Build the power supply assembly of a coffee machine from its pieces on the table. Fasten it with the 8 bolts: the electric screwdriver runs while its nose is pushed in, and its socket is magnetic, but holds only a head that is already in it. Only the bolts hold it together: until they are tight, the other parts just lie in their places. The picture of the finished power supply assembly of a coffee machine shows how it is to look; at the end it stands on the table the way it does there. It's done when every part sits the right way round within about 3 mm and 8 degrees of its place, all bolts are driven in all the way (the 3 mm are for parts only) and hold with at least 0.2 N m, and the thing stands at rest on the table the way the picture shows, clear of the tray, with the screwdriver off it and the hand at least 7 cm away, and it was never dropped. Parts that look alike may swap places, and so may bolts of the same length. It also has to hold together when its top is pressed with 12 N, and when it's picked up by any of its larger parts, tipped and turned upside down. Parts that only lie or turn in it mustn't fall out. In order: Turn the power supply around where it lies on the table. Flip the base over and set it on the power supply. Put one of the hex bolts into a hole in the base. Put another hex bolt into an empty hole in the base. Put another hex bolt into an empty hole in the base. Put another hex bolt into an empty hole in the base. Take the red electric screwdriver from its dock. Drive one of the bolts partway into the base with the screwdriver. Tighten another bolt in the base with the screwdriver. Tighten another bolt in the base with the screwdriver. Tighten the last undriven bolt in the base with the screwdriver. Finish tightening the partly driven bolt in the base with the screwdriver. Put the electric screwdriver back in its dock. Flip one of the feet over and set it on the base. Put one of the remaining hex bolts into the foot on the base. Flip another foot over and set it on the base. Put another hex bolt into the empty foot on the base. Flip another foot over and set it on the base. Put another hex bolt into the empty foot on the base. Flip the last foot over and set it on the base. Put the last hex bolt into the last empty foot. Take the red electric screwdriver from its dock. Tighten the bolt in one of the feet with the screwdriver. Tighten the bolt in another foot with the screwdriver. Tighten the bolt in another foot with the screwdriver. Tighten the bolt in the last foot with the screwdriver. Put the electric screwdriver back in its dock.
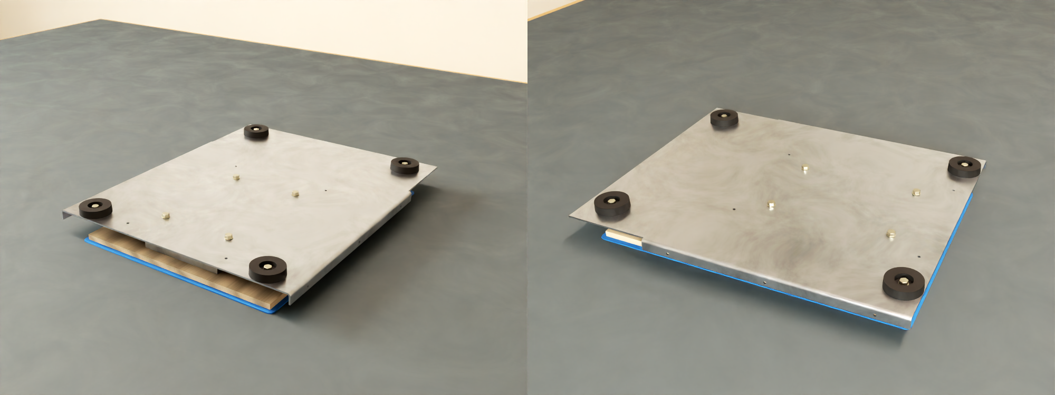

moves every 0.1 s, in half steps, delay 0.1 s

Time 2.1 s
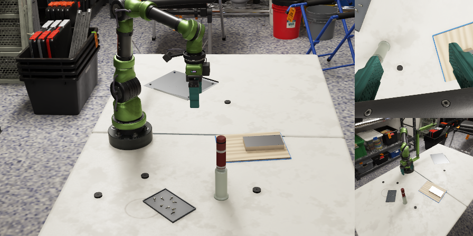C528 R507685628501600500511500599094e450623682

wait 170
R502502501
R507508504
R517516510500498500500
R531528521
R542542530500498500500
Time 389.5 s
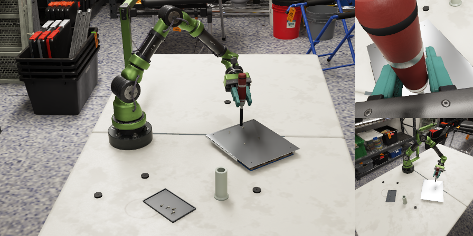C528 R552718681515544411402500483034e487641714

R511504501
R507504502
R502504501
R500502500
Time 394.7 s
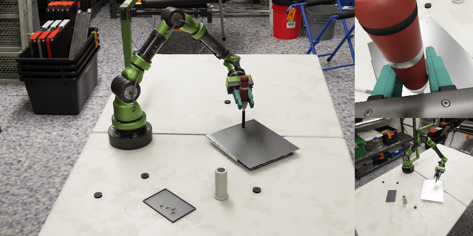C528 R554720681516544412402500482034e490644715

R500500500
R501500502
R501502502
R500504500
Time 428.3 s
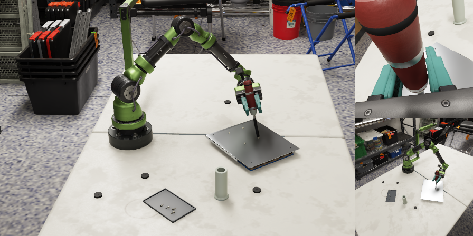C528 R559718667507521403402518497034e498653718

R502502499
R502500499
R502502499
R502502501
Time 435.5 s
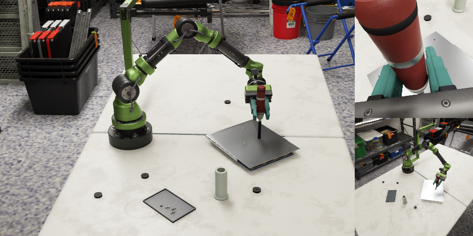C528 R565721660501544410400500499034e501652708

R500508500
hold
hold
hold
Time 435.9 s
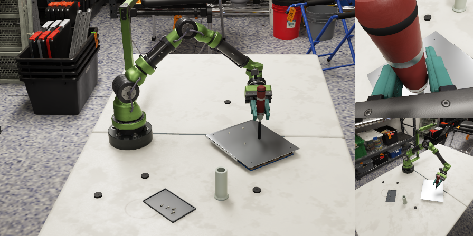C528 R565722660501544410400500499034e501652708

R499508498
hold
hold
hold
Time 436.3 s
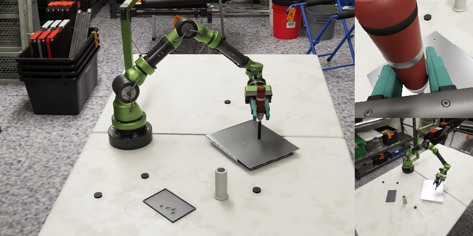C528 R565722660501544410400500499034e501652708

hold
hold
R498508499
R498508501
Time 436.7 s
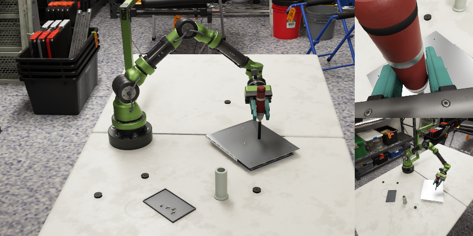C528 R565722660501544410400500499034e501652708

R500508500
R500508500
hold
hold
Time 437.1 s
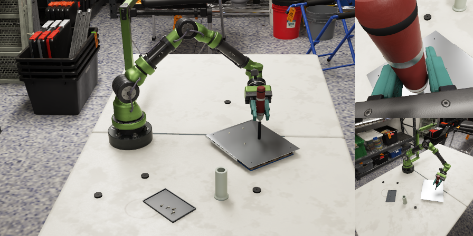C528 R565722660501544410400500499034e501652708

R498508501
hold
hold
R500508500
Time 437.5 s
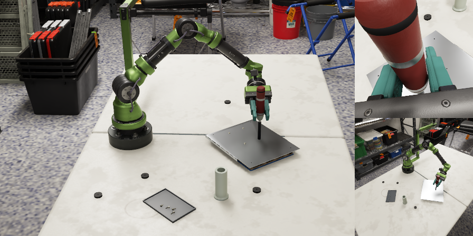C528 R565722660501544410400500499034e501652708

hold
hold
R498508501
R498508501
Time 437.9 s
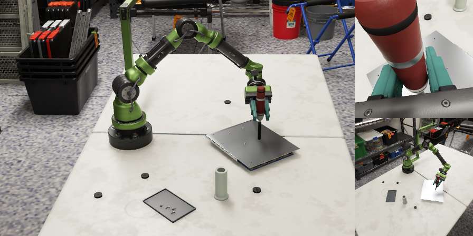C528 R565722660501544410400500498034e501652708

hold
hold
hold
hold
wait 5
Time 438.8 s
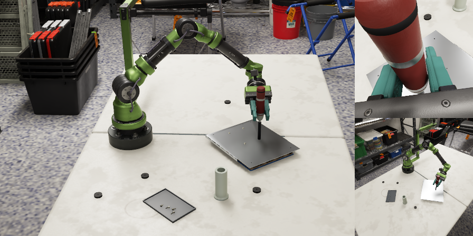C528 R565722660501544410400500499034e501652708

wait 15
R500504500
R498498501
R498488501
R500480500
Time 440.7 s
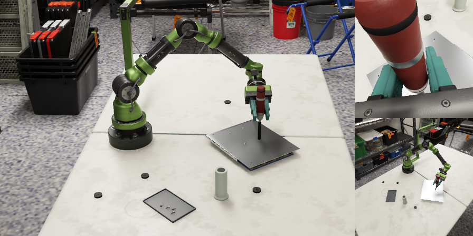C528 R565721660501544410400500499034e501651708

R495474497
R485478492
R470488481
R452496468
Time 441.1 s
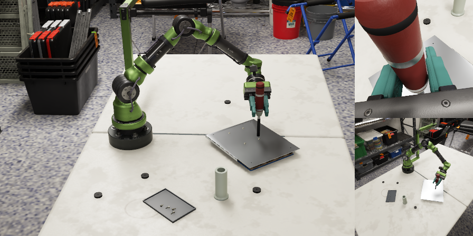C528 R563717659501544410400500499034e498649707

R447500465
R455500471
R470502481
R485510492
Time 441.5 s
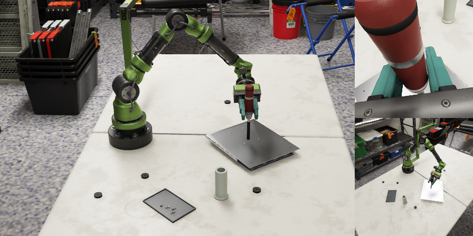C528 R553717653501544410400500499034e492642704

R495512497e506502492
hold
R500502500
hold
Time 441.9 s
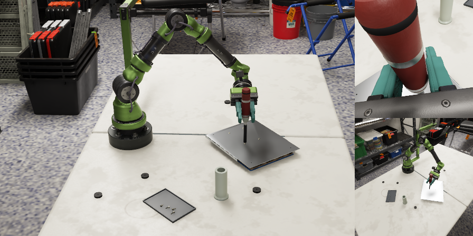C528 R551719651501544410400500499034e492642703

hold
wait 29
R499500502
R499502502
R501502502
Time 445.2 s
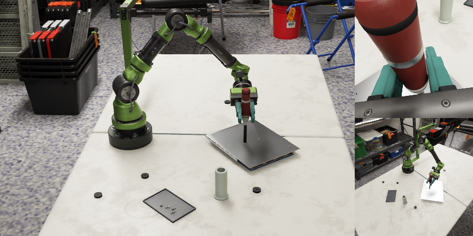C528 R550719652501544410400500499034e493642703

R500502500
R500502500
R500502500
R500502500
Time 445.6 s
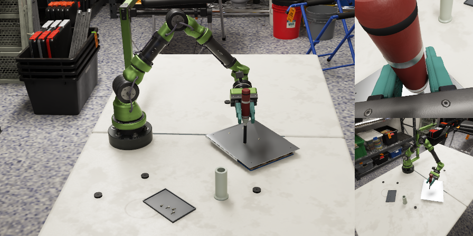C528 R550720652501544410400500499034e493642703

R498502501
hold
R498502499
R499502496
